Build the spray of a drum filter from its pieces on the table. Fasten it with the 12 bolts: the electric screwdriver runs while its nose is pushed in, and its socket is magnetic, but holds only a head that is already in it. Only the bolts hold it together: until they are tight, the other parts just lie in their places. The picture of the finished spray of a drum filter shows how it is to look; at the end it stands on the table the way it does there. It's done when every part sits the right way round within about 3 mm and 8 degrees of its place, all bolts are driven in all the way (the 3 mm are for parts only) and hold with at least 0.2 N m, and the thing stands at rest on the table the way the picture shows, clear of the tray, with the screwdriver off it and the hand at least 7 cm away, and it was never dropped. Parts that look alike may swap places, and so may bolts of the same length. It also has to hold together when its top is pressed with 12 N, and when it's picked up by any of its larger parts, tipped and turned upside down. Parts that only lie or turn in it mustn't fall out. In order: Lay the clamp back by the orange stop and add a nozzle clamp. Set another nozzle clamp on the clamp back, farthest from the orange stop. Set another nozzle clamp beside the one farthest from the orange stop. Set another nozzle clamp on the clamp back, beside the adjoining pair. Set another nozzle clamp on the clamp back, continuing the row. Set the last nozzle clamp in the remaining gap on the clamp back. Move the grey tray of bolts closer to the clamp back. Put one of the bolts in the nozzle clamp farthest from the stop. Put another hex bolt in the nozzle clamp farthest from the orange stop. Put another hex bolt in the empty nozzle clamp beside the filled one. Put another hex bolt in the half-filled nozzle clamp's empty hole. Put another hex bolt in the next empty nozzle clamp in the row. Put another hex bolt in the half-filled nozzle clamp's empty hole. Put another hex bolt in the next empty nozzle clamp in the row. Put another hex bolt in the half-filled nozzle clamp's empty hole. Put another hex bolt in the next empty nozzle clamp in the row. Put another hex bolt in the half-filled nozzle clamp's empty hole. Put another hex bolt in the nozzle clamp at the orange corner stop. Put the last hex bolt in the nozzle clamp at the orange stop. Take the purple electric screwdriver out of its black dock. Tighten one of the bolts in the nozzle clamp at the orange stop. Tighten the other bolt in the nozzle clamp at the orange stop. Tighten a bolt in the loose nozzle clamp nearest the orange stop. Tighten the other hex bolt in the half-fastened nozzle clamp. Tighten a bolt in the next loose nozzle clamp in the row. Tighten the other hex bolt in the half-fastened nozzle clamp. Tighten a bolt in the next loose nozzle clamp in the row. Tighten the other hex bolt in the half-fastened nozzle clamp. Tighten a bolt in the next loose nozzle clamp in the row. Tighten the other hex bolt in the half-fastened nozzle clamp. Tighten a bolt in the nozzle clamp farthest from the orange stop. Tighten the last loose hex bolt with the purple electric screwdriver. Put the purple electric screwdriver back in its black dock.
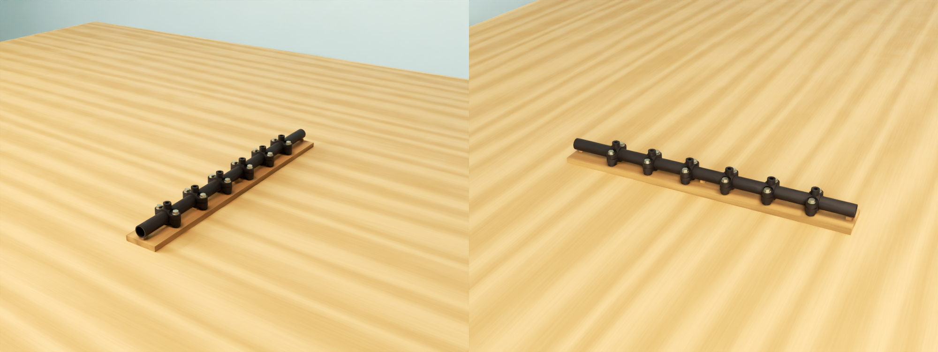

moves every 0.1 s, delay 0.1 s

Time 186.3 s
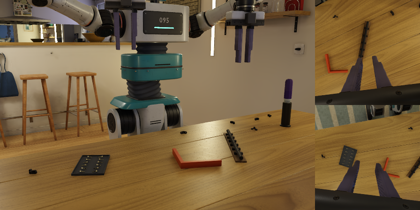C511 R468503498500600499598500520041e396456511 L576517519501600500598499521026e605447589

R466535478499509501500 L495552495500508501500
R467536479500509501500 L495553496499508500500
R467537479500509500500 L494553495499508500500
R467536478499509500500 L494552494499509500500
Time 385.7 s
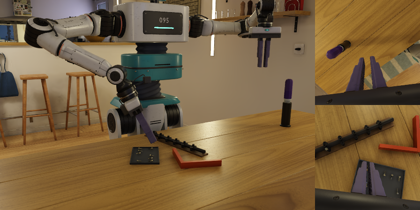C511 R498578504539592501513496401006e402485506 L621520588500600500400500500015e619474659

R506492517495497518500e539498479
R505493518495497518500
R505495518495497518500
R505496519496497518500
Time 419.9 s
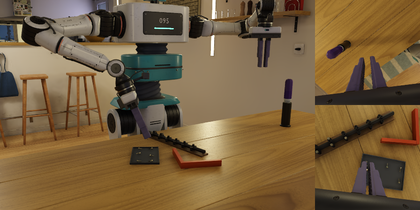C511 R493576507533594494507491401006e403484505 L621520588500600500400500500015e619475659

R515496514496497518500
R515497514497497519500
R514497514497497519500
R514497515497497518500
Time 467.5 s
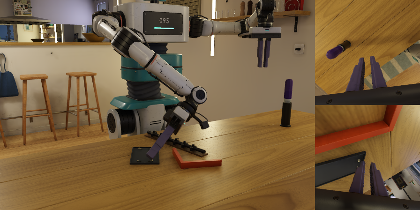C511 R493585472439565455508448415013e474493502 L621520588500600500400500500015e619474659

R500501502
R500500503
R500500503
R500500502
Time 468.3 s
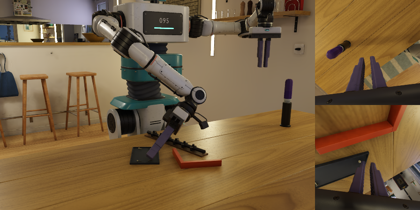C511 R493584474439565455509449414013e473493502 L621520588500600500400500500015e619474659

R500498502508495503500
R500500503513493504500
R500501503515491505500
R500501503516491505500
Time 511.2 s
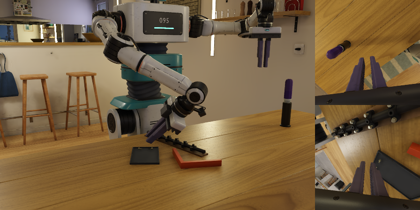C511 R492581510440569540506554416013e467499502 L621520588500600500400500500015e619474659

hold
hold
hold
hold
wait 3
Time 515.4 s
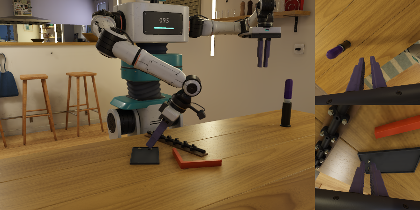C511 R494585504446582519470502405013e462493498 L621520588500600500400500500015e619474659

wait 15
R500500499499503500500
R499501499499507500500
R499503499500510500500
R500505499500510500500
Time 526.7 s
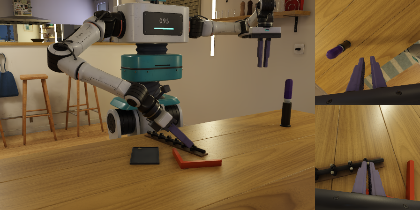C511 R529581499567571523534499406006e417505505 L621520588500600500400500500015e619475659

R500503500
R500502500
R500502500
hold
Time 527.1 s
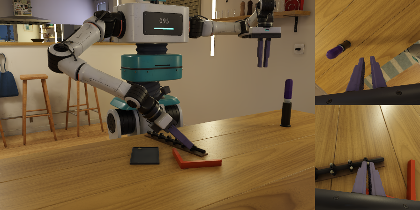C511 R529582499567571523534499406006e418506505 L621520588500600500400500500015e619475659

R500501500
hold
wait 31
R500501500
R500502500
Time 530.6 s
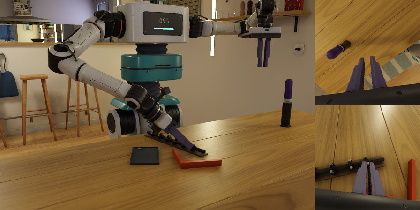C511 R529583499567571523534499406006e418506505 L621520588500600500400500500015e619475659

R500502500500500500514
R500501499500500500504
hold
hold
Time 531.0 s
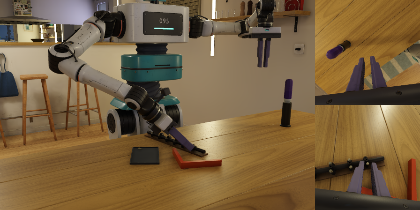C511 R529583499567571523534499406015e418507505 L621520588500600500400500500015e619475659

hold
hold
R499498501
R497493500501500500500
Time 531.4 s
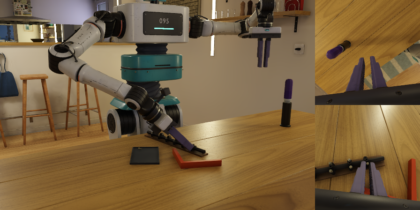C511 R529583499567571523534499406010e418506505 L621520588500600500400500500015e619475659

R489485500503502501503
R479477501507504502500
R469477504511505503500
R460482509515506504500
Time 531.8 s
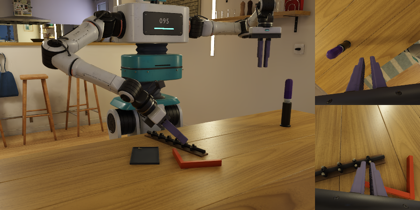C511 R520574499566570526528509405013e409501506 L621520588500600500400500500015e619475659

R454489513516507505500
R452494514516507505500
R453499515516507506500
R456503514516507506500
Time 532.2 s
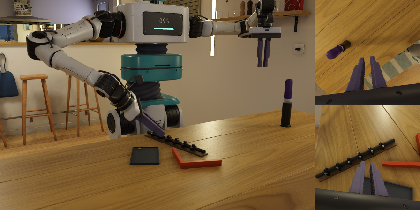C511 R497571506564568537514537408013e395494513 L621520588500600500400500500015e619475659

R463508512514506505500
R472514508512505505500
R482518505509503504500
R492517503505502502500e505504497
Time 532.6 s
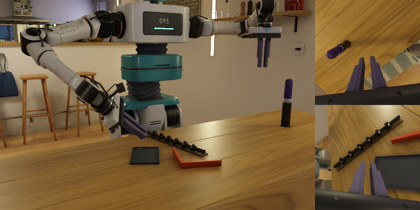C511 R486577509563565543505552415013e391493516 L621520588500600500400500500015e619475659

R498513501
R500508499
hold
R500501500
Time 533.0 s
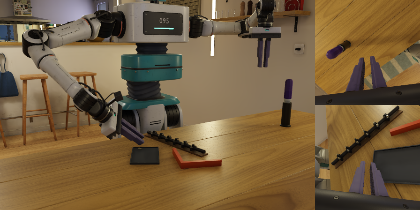C511 R486580509563565543504553415013e392494515 L621520588500600500400500500015e619474659

hold
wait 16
R500501500
R500502500
R500503500500499500500
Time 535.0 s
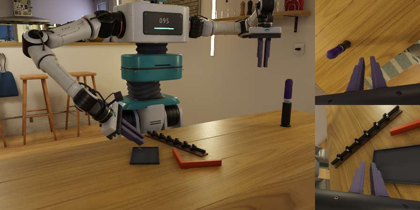C511 R486581509563565543504553415013e393494515 L621520588500600500400500500015e619474659

R500504501
R500505500
hold
R500501498500499500500
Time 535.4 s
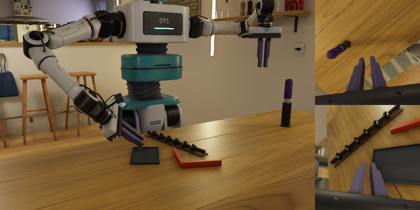C511 R486582509562565544505553415013e393495515 L621520588500600500400500500015e619474659

R500501497
R501500497
R500500497
R500499498
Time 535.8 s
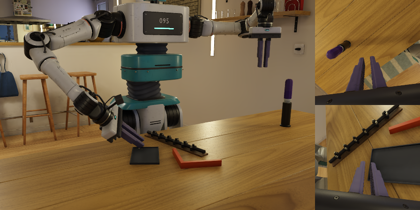C511 R486582508562565544506553415013e394496515 L621520588500600500400500500015e619474659

R500498499
R500497499499500500500
R500496499497498499500
R500497498493496498500
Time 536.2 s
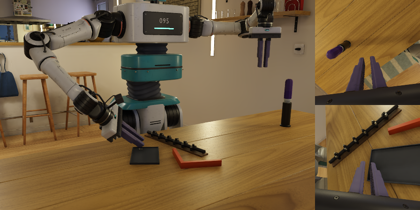C511 R486582508562565544506552415013e394495515 L621520588500600500400500500015e619474659

R500499498488493497500
R500501497485491496500
R500501496484491496500
R500502496484491496500
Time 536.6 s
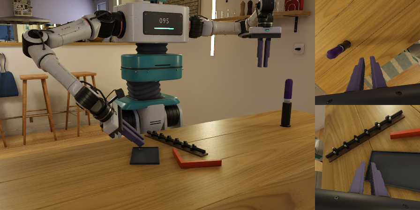C511 R486581507560570538518534408013e392493516 L621520588500600500400500500015e619474659

R500502497485491497500
R499502497485490497500
R499502496485490497500
R500502497488492498500
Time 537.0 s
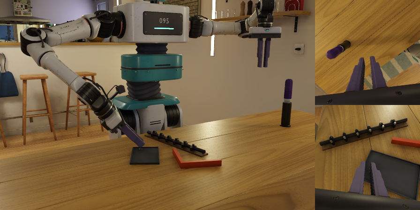C511 R485583505559575529534510406013e390492517 L621520588500600500400500500015e619474659

R500501499493495499500
R500500499496498500500
R500500500
hold
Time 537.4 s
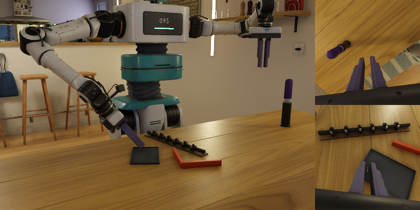C511 R485583505558577525540500408013e390491517 L621520588500600500400500500015e619474659

hold
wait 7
R500501499500499500500
R500503499500497500500
R500504499
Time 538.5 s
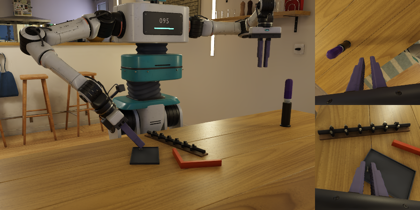C511 R485584505558577526541500409013e390492517 L621520588500600500400500500015e619474659

R501505499500498499500
R500505499
R500504500
hold
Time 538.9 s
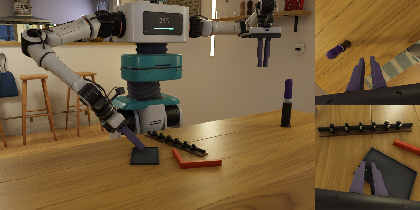C511 R485586504558577527543500410013e391493516 L621520588500600500400500500015e619474659

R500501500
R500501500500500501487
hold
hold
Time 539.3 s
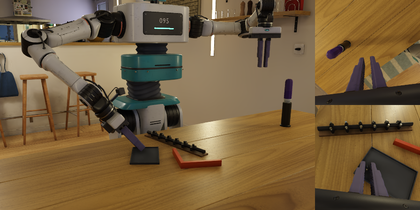C511 R485586504558577527543499410006e391493516 L621520588500600500400500500015e619474659

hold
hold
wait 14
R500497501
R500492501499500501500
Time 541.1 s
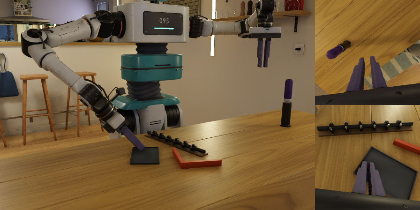C511 R485585505557577527543500410006e391493516 L621520588500600500400500500015e619474659

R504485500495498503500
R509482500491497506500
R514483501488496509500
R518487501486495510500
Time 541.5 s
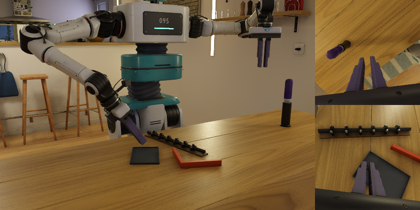C511 R489579505549585519547493412006e391490515 L621520588500600500400500500015e619474659

R521491501486495510500
R522493500486495511500
R523494499486495511500
R524496499486495511500e540509479
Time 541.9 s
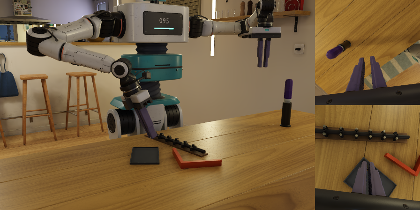C511 R500575505531595501557482420006e402493507 L621520588500600500400500500015e619474659

R523497500486495512500
R523497500486495512500
R523497500487495512500
R523497500488494513500
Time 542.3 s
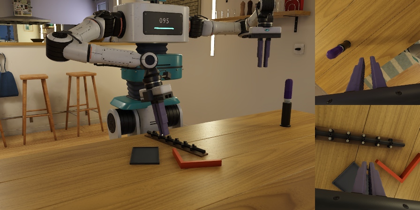C511 R509574505516597485565478428006e424497499 L621520588500600500400500500015e619474659

R523497500488494513500
R523498500488495513500
R523498500488495514500
R523498500489494514500
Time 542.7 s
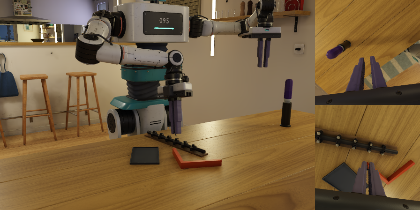C511 R520574504495594466577482439006e450499498 L621520588500600500400500500015e619474659

R523499499489494514500
R523501499489495514500
R522504500490495514500
R520508500490495514500e549499524
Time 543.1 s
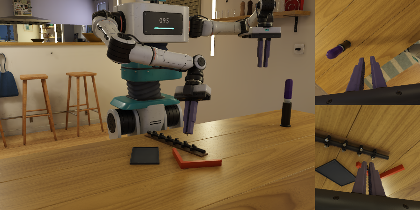C511 R530575504478584451584491447006e475499505 L621520588500600500400500500015e619474659

R515513500491495513500e543497525
R510515500493496511500
R506514500496498506500
R502512500498499502500
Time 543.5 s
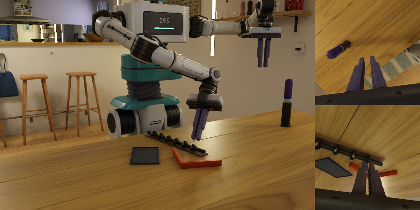C511 R533581504469576442587499451006e490500515 L621520588500600500400500500015e619474659

R500507499
hold
hold
hold
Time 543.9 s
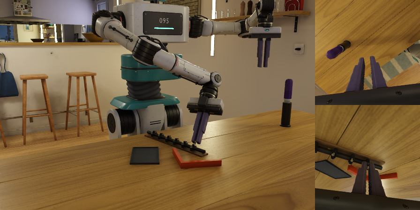C511 R533582504469575442588498452006e490501516 L621520588500600500400500500015e619474659

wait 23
R500501500
R500502500
R500503500
R500503500
R500502500
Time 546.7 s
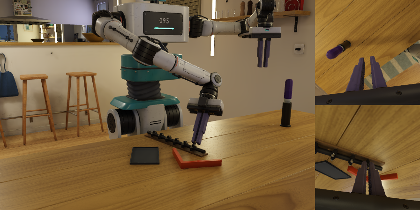C511 R533583504469575442587499452006e490501516 L621520588500600500400500500015e619474659

R500501500
R500501500
R500502500
hold
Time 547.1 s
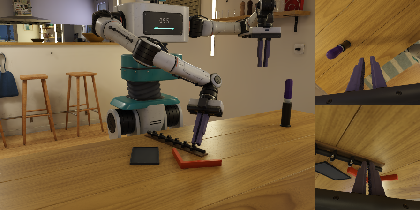C511 R533584504469575442588499452006e490502516 L621520588500600500400500500015e619474659

R500501500
hold
hold
hold
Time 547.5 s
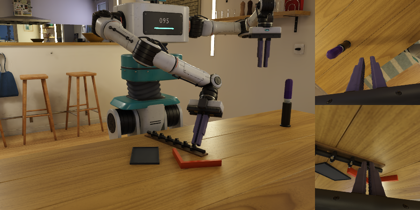C511 R533584504469575442588499452006e490502516 L621520588500600500400500500015e619474659

hold
hold
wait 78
R500501499500500500515
R500502499500500500504
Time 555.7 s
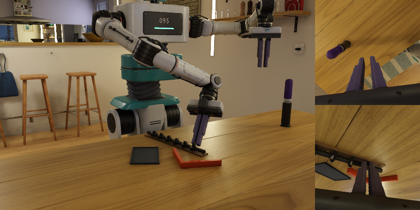C511 R533585504469575442588498452006e490502516 L621520588500600500400500500015e619474659

hold
hold
hold
hold
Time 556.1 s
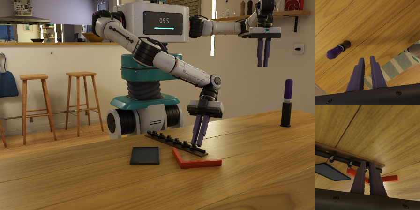C511 R533585504469575442588499452010e490502516 L621520588500600500400500500015e619474659

L500500500500500500540
R501496501 L504501500500500500540
R501491503501500499500 L510502499500500500540
R501488505504500496500 L521505497500498500540
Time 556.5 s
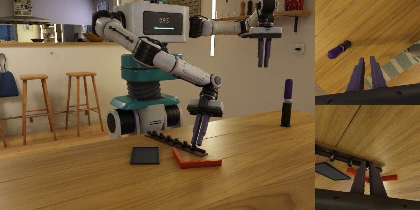C511 R534582504470577443588498452010e490501516 L624521587500600500400500499036e619474659

R500486506507501493500 L534507496500494500533
R499486506510502490500 L543507495500492500500
R497487506513502488490 L547506495500491499500
R494490507514502488500 L542507496501492499500
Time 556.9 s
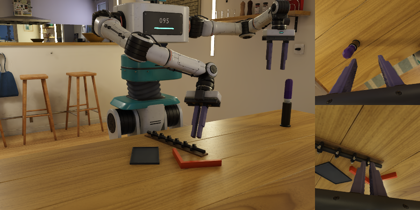C511 R533577507481587455586492449010e480496506 L641523586499600500401499489055e621476654

R493491507513503488500 L534509496500494499500
R492493507514503488500 L523512497
R491494507514502488500 L512514499500499499500
R489495507514502488500 L504510499
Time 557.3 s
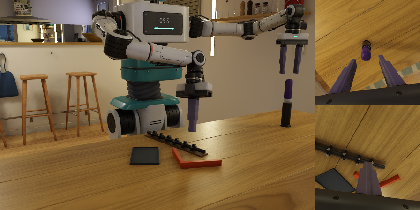C511 R530573510498597474582487444000e462495499 L651529585499600501401499483058e622478651

R489495506514503488500 L501504499
R489495505514503488500 L500501500
R489497506515503489500
R489497506515502489500
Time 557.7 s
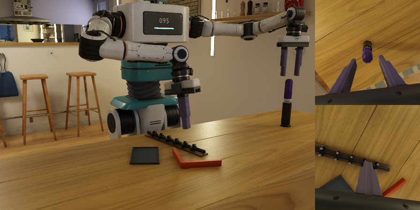C511 R525570513515599495577485438000e442496497 L651530584500600501401500483058e622478651

R488498506515502489500
R488498506515502489500
R488498506515502489500
R488499506515502489500
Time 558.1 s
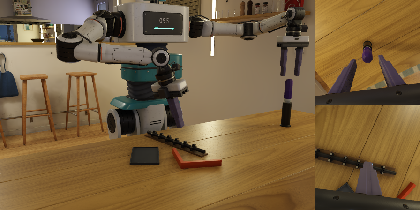C511 R519569516534592519572487432000e423498500 L651530584500600501401500483058e622478651

R489500506516502490500
R490501506516502490500
R490503506515502490500
R491505506515502490500
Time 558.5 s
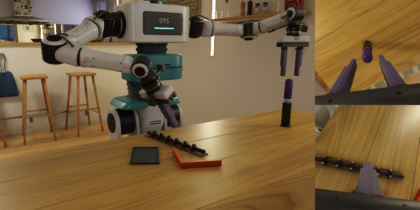C511 R514569519549579538568493427000e411500505 L651530584500600501401500483058e622478651

R493506506516502490500
R496509506514502491500
R500512507511501493500
R503514508507500496500
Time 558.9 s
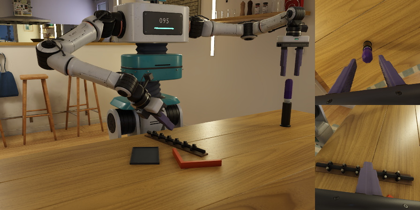C511 R513573521558564550566499425000e407505510 L651530584500600501401500483058e622478651

R505514506503500498500
R504510504
R502505502
R501502501
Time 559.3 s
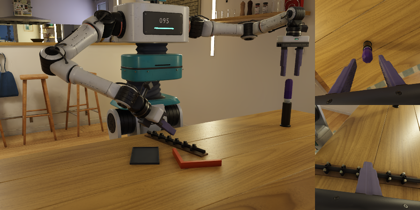C511 R515577523559562552566499425000e409509510 L651530584500600501401500483058e622478651

hold
hold
R500500500
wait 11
R500501500 L500504500
R500503500 L500510500
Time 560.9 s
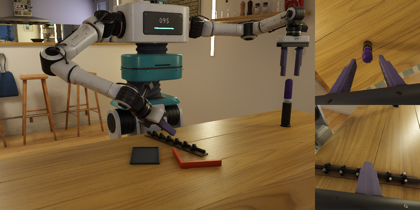C511 R515577523559562552566499425000e409509510 L651530584500600501401500483058e622478651

R500505500 L500519500
R499507500 L500527500
R499507499 L500532501
R499505499 L500532500
